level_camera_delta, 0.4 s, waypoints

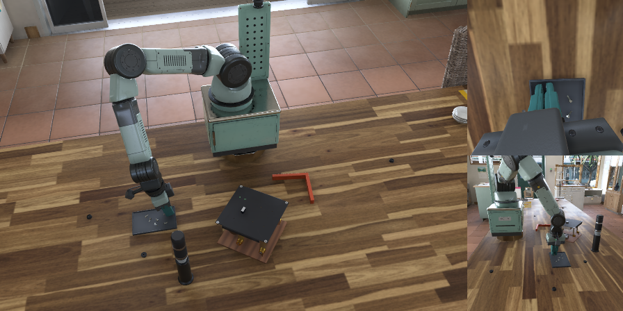R -258 1195 958, 20 98 6, 31 0 -95, 6. Camera 1213, -2 70 71, 100 3 0

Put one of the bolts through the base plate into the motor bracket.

R500490500500500500494
